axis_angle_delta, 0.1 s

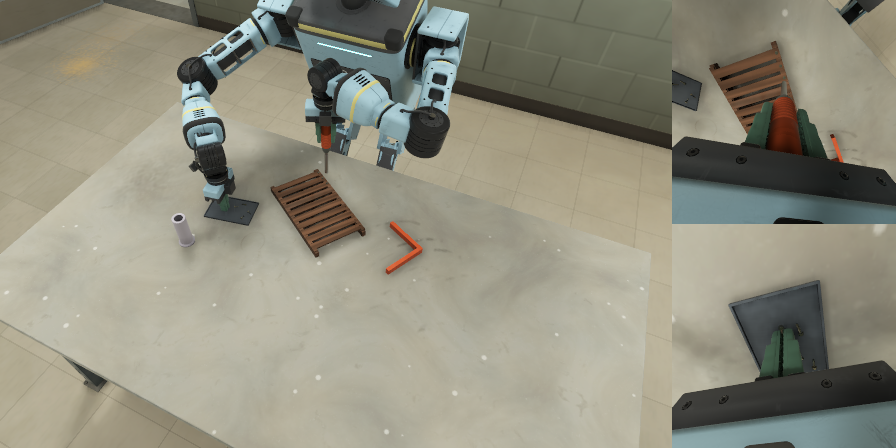R 545 -227 15, 0 0 -100, -98 -18 0, 2. L 326 23 215, 0 -1 -100, -41 91 0, 30. Base. Camera 1301 524 1118, -58 -28 -76, -43 90 0

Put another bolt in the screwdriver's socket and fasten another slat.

right position: 0.0 0.0 -0.1; rotation: -0.28 0.96 -0.10 0.1; gripper: 0.0
left position: 0.0 0.0 0.1; gripper: 0.0
